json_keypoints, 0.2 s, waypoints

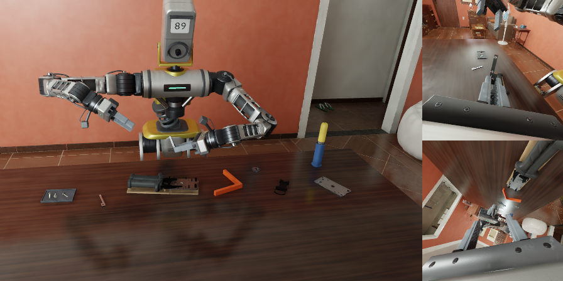R 394 -208 294, 28 80 -53, -83 -8 -56, 56. L 428 -38 210, -30 -88 -37, -92 37 -12, 9. Base. Camera 1597 -203 823, -87 22 -44, 22 98 5
{"right": {"points": [359.7, -304.0, 357.9, 425.2, -205.2, 315.4, 362.3, -211.3, 272.8]}, "left": {"points": [464.1, 66.8, 254.9, 414.4, -33.1, 208.4, 441.0, -43.8, 211.7]}, "base": [0.0, 0.0, 0.000]}

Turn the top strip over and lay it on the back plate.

{"right": {"points": [366.9, -323.2, 344.9, 424.2, -226.8, 287.5, 369.8, -252.6, 240.7]}, "left": {"points": [451.9, 70.6, 256.9, 412.9, -13.2, 179.6, 431.6, -20.3, 180.5]}}
